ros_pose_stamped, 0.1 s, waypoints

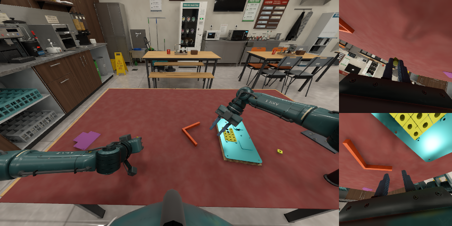R 514 -221 95, -24 51 -83, -73 -66 -19, 34. L 455 163 84, 81 -8 -58, -7 97 -23, 14. Base. Camera 116 2 512, 79 2 -61, 2 -100 0
right_pose: {position: {x: 0.5136, y: -0.2213, z: 0.0946}, orientation: {x: -0.883, y: 0.365, z: 0.218, w: 0.197}}
right_gripper: {position: 0.0344}
left_pose: {position: {x: 0.4552, y: 0.1634, z: 0.0840}, orientation: {x: -0.083, y: 0.886, z: -0.086, w: 0.449}}
left_gripper: {position: 0.0142}
base: {forward: 0.0000, left: 0.0000, turn_left: 0.000}

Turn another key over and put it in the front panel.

right_pose: {position: {x: 0.4968, y: -0.2039, z: 0.1086}, orientation: {x: -0.834, y: 0.417, z: 0.285, w: 0.224}}
left_pose: {position: {x: 0.4631, y: 0.1252, z: 0.1000}, orientation: {x: -0.090, y: 0.836, z: -0.180, w: 0.511}}
left_gripper: {position: 0.0095}
base: {forward: -0.0001, left: 0.0005, turn_left: 0.000}
